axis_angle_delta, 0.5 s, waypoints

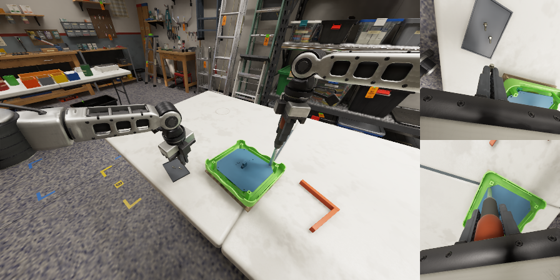R 482 -288 204, 0 0 -100, -97 26 0, 35. L 501 50 90, 14 -10 -99, 65 -74 16, 3. Base. Head -6 38. Camera 125 -9 477, 78 -8 -62, -10 -99 0

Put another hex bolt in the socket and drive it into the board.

right position: 0.0 0.0 -0.3; rotation: 1.00 0.00 0.02 0.2; gripper: 0.0
left position: -0.7 -7.6 0.1; rotation: 0.00 -0.36 -0.93 36.6; gripper: 0.5
base: 0.0 0.0 0.0
head: -0.1 0.0
